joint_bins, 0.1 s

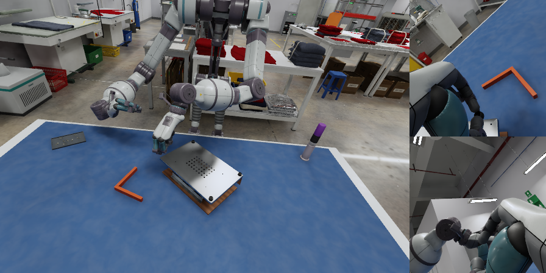R joints 13 30 4 77 141 -74 -46, 578 -320 991, -2 100 -7, 76 6 64, 15, tips 24 33 134, 26 82 136, 9 55 93. L joints 51 3 -52 78 16 -72 34, 744 -175 900, 0 0 -100, -95 31 0, 1, tips 25 -42 134, 27 -71 136, 9 -56 80. Torso joints 567. Base. Camera 1365 -19 1461, -80 1 -60, -6 99 10

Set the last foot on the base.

128 128 128 128 128 128 128 32 128 128 128 128 128 128 128 128 128 126 128 127 124 126 132 128 1 128 128 128 128 128 128 128 128 128 128 128 128 128
